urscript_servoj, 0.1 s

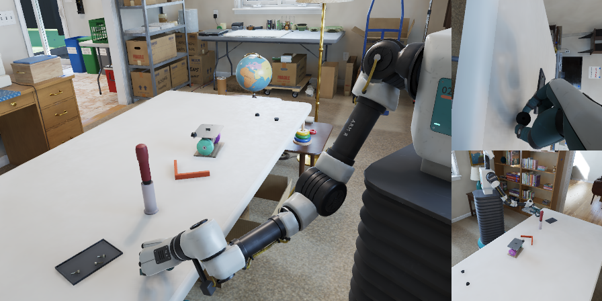R joints 26 7 56 -47 -55 18, 551 -428 18, -17 -67 -72, 97 -25 0, 10, tips 16 30 124, 16 64 125, 6 45 63, -10 43 56, -22 42 51. Torso joints 357. Base. Camera 806 277 682, -52 -74 -43, -81 59 -4
servoj([0.4535, 0.1153, 0.9817, -0.8290, -0.9586, 0.3100])
rq_move(229)
set_thumb([0.016, 0.030, 0.124])
set_index([0.016, 0.064, 0.125])
set_middle([0.006, 0.045, 0.063])
set_ring([-0.010, 0.043, 0.056])
set_little([-0.022, 0.042, 0.051])
set_torso([0.357])
set_base([0.000, 0.000, 0.0000])

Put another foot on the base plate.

servoj([0.4540, 0.1160, 0.9733, -0.8330, -0.9525, 0.3174])
rq_move(255)
set_thumb([0.016, 0.041, 0.122])
set_index([0.016, 0.054, 0.122])
set_ring([-0.011, 0.043, 0.056])
set_little([-0.021, 0.041, 0.051])
